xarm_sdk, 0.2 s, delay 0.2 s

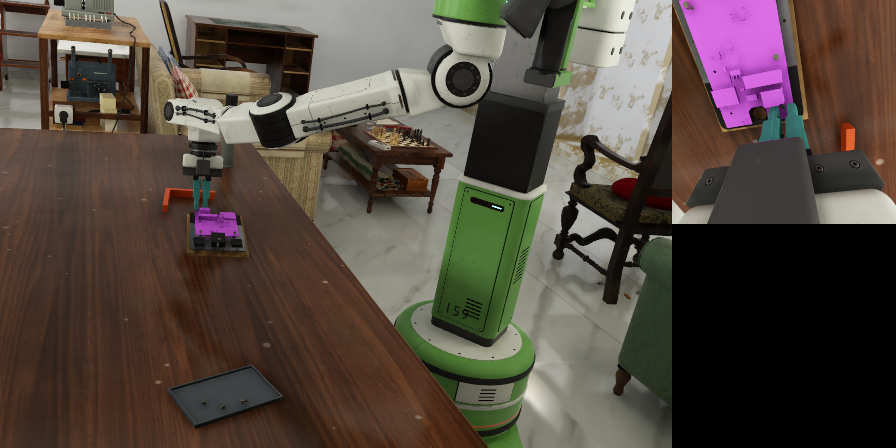R 415 -575 41, 15 17 -97, 72 -69 0, 10. Base. Camera 1533 517 629, -79 -49 -36, -56 81 13
arm.set_servo_cartesian([414.9, -575.2, 40.6, -179.8, -13.1, 46.4])
arm.set_gripper_position(92)
base.move(0.0, 0.0, 0.0)

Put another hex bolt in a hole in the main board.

arm.set_servo_cartesian([429.9, -556.3, 68.0, -179.8, -12.5, 44.5])
arm.set_gripper_position(291)
